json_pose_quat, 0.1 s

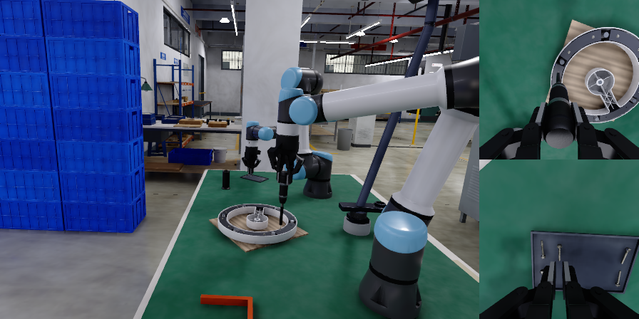R 411 -695 48, 0 0 -100, -84 54 0, 8. L 317 120 246, 1 -2 -100, 77 -64 2, 29. Camera 462 1150 542, 1 -97 -23, -100 -2 3
{"right": {"position": [0.411, -0.695, 0.048], "rotation": [0.002, -0.480, 0.877, -0.001], "gripper": 0.008}, "left": {"position": [0.317, 0.120, 0.246], "rotation": [0.012, 0.905, 0.426, -0.003], "gripper": 0.029}}

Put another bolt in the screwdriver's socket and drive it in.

{"right": {"position": [0.409, -0.697, 0.043], "rotation": [0.003, -0.483, 0.876, 0.003], "gripper": 0.009}, "left": {"position": [0.315, 0.120, 0.243], "rotation": [0.012, 0.905, 0.426, -0.004], "gripper": 0.000}}
